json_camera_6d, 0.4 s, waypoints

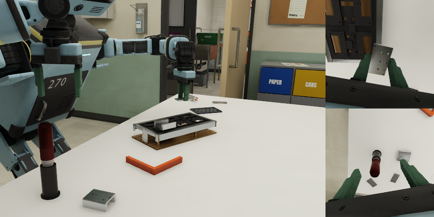R -261 -42 760, -2 97 26, 100 2 2, 82. L 90 -50 1331, -3 97 25, -45 -24 86, 36. Base. Camera 422, 2 -97 -25
{"right": {"position": [-0.261, -0.042, 0.760], "rotation": [-0.013, -0.261, 0.965, 1.000, 0.017, 0.018], "gripper": 0.082}, "left": {"position": [0.090, -0.050, 1.331], "rotation": [-0.892, 0.090, -0.443, -0.452, -0.238, 0.860], "gripper": 0.036}, "base": [0.000, 0.000, 0.000]}

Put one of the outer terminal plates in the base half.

{"right": {"position": [-0.295, 0.011, 0.704], "rotation": [0.286, -0.241, 0.927, 0.958, 0.094, -0.271], "gripper": 0.082}, "left": {"position": [0.105, -0.004, 1.306], "rotation": [-0.800, 0.131, -0.586, -0.600, -0.213, 0.771], "gripper": 0.026}, "base": [0.000, 0.000, 0.000]}
